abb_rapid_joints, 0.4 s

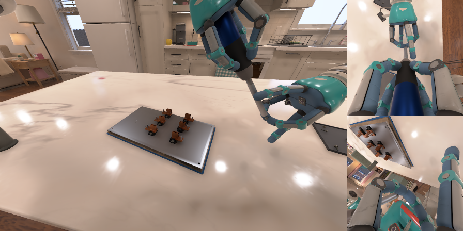R joints 23 39 -14 103 97 -90 -155, 391 -181 108, -17 80 -57, -98 -21 0, 0, tips 0 -5 111, 83 0 119, 0 5 111, -75 0 122. L joints 80 25 -59 92 -84 67 -55, 412 -93 229, -12 -60 -79, -65 -55 52, 23, tips 0 19 121, 17 0 122, 0 -17 122, -19 0 122. Torso joints 412. Base. Camera 166 7 262, 83 7 -56, 8 -100 0
T_ROB_R: MoveAbsJ [23.4,38.5,-14.0,102.8,97.3,-89.8,-154.7], vmax, fine, tool0;
T_ROB_R: g_MoveTo 0.0;
T_ROB_R: Set_thumb [0.0,-5.0,110.7];
T_ROB_R: Set_index [82.7,0.0,119.0];
T_ROB_R: Set_middle [0.0,5.0,110.8];
T_ROB_R: Set_ring [-75.4,0.0,122.1];
T_ROB_L: MoveAbsJ [80.2,25.2,-59.2,92.0,-84.2,67.1,-55.0], vmax, fine, tool0;
T_ROB_L: g_MoveTo 23.4;
T_ROB_L: Set_thumb [0.0,19.4,121.4];
T_ROB_L: Set_index [17.4,0.0,121.6];
T_ROB_L: Set_middle [0.0,-17.4,121.5];
T_ROB_L: Set_ring [-19.5,0.0,121.6];
Set_torso [411.7];
Set_base [0.0,0.0,0.0];

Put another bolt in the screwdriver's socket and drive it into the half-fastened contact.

T_ROB_R: Set_thumb [0.0,-1.4,108.5];
T_ROB_R: Set_index [84.6,0.0,116.8];
T_ROB_R: Set_middle [0.0,-3.9,103.7];
T_ROB_R: Set_ring [-75.1,0.0,122.2];
T_ROB_L: MoveAbsJ [80.3,24.6,-59.4,91.4,-84.4,67.2,-57.2], vmax, fine, tool0;
T_ROB_L: g_MoveTo 8.5;
T_ROB_L: Set_thumb [0.0,-8.8,101.9];
T_ROB_L: Set_index [-21.6,-1.0,88.6];
T_ROB_L: Set_middle [0.0,21.0,87.9];
T_ROB_L: Set_ring [19.5,-1.0,89.6];
